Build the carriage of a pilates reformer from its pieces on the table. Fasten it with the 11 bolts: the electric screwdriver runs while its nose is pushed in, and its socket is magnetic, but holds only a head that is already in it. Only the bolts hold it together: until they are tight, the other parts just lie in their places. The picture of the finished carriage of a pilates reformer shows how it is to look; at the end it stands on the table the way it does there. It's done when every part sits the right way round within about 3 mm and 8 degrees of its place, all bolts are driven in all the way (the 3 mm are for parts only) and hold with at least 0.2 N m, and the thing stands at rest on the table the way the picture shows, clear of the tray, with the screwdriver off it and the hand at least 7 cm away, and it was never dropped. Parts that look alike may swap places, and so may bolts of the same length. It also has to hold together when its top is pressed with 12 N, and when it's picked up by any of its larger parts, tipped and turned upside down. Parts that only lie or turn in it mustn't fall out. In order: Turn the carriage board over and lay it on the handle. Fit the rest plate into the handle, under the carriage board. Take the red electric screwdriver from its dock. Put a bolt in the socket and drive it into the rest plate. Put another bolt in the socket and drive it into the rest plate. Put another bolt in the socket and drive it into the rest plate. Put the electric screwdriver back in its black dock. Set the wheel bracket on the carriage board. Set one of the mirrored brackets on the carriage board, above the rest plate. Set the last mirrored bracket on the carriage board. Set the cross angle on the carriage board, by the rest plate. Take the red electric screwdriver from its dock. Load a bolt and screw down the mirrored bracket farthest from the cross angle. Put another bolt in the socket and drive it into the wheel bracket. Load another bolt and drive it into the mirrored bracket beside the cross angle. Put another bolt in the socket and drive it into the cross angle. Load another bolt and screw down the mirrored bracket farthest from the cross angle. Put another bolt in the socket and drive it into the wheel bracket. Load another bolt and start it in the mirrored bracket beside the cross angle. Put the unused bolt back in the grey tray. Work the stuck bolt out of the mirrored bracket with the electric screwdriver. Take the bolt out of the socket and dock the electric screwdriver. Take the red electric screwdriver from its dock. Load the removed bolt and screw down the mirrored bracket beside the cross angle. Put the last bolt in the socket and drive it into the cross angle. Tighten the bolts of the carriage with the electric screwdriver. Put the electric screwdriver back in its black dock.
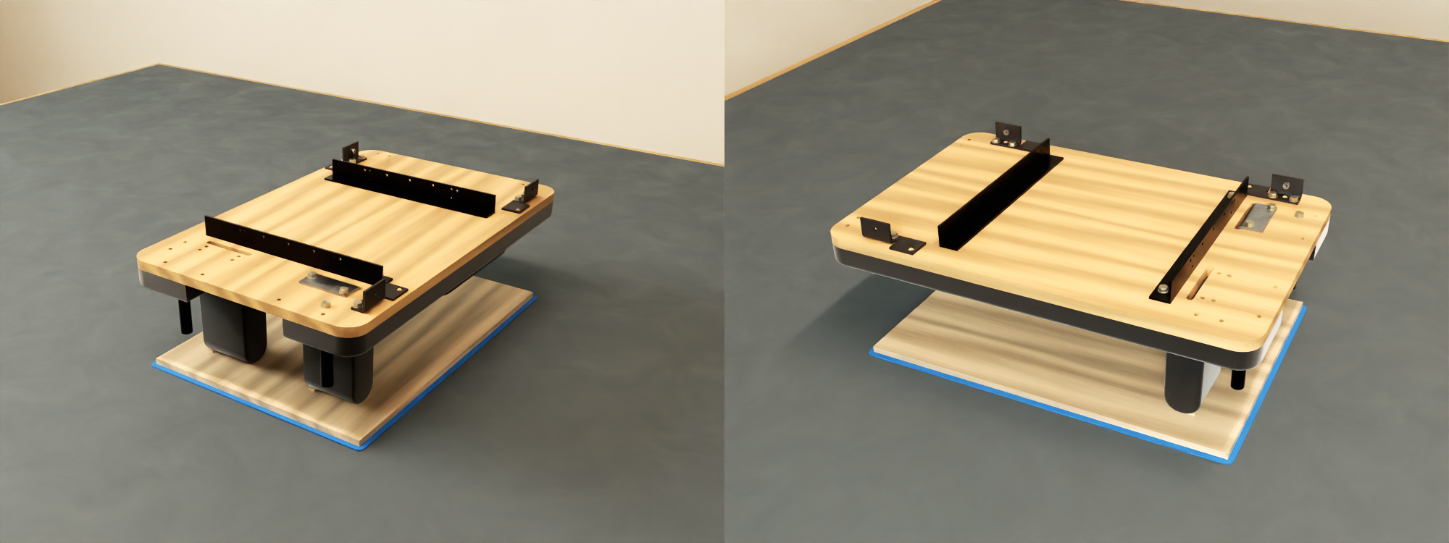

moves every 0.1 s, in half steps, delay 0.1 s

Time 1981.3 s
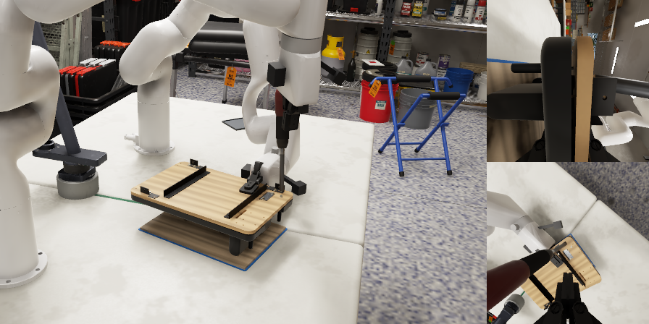C524 R527585491498599514538514409000e426518450 L508632500461501408500400499024e490538587

hold
hold
hold
hold
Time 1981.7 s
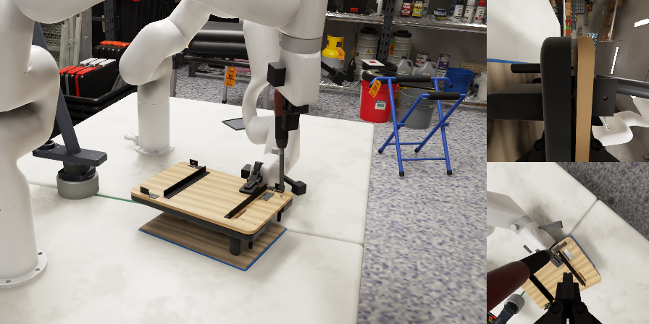C524 R527585491498599514538514409000e426518450 L508632500461502408500400499024e490538587

hold
hold
hold
hold
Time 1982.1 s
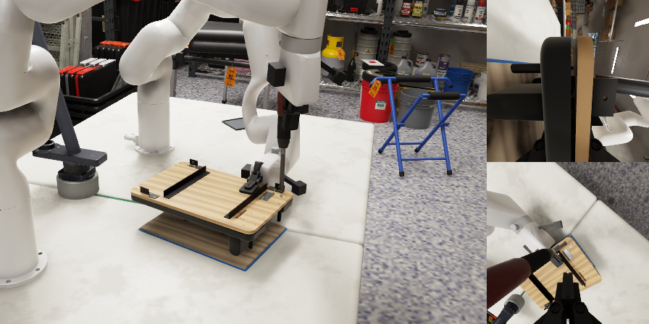C524 R527585491498599514538514409000e426518450 L508632500461501408499400499024e490538587

hold
hold
hold
hold
